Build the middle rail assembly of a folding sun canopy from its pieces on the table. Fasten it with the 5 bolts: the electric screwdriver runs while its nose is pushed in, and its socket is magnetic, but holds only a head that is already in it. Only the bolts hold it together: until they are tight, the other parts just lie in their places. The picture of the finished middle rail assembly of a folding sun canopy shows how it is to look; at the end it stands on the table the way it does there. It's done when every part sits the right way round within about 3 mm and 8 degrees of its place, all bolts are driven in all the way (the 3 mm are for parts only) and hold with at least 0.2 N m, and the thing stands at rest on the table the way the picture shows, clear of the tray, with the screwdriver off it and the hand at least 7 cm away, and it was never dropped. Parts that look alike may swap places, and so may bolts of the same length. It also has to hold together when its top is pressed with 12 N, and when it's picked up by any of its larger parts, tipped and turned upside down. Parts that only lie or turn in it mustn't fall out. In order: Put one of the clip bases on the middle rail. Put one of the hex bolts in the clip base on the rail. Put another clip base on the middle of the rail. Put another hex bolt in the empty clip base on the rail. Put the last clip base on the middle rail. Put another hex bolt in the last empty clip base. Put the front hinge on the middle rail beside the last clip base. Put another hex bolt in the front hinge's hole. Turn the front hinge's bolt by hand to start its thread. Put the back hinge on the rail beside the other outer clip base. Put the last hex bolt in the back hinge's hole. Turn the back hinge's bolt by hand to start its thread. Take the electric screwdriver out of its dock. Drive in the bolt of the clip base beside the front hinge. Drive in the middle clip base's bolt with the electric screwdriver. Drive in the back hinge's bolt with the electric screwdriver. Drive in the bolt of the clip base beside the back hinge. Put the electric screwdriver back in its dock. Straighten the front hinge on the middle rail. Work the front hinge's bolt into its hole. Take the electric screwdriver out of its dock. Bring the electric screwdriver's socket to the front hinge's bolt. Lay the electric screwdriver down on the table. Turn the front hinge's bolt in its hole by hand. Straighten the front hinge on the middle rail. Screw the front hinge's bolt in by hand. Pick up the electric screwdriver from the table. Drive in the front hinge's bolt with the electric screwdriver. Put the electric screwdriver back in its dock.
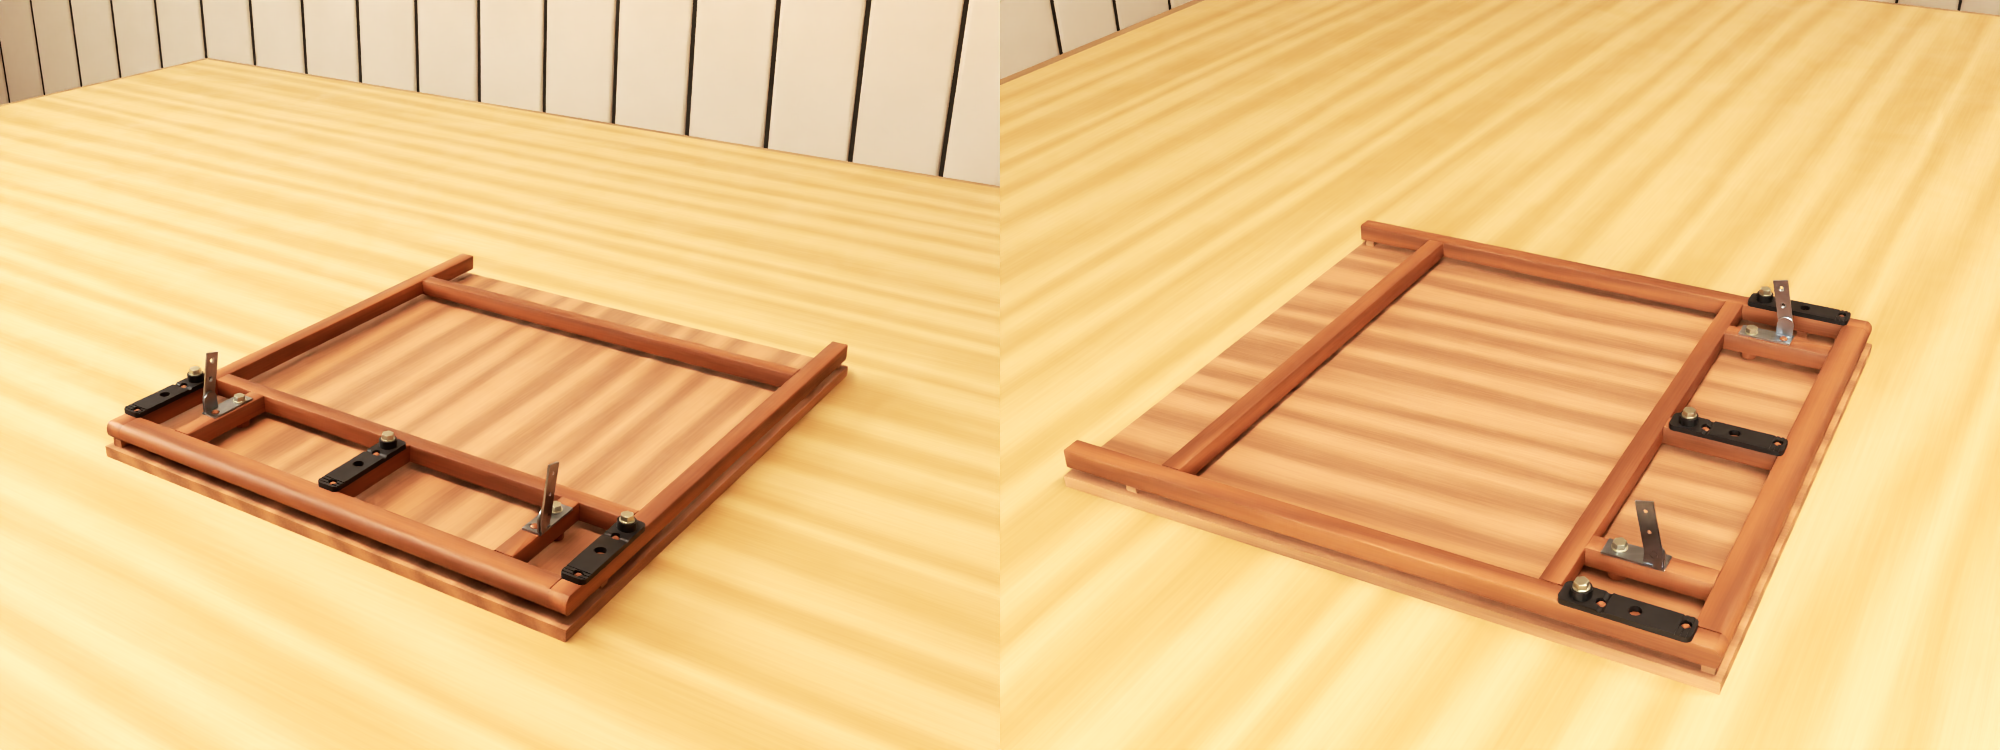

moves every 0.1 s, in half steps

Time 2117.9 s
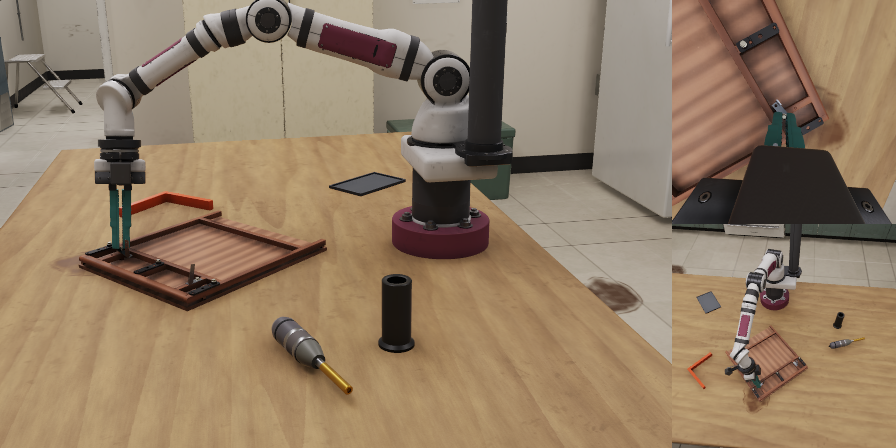C519 R409617563496597477405490472005

hold
R503522495502494500500
hold
hold
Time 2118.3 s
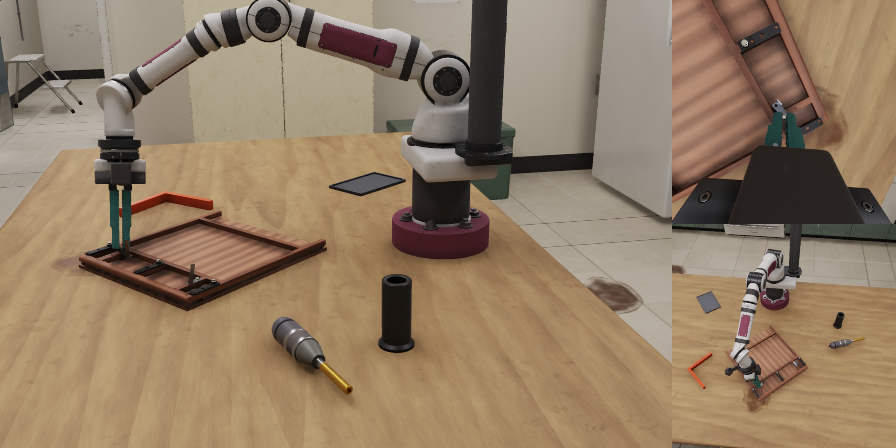C519 R409617563496597478405489470005

R505522495500496500500
hold
R505522495500496500500
R505522495500494498500
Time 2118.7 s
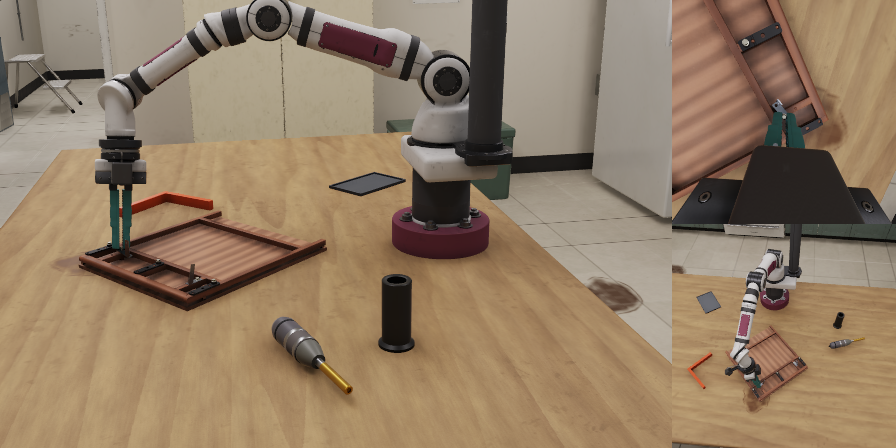C519 R409617563495597477406488469005

hold
hold
R505522495502496500500
hold
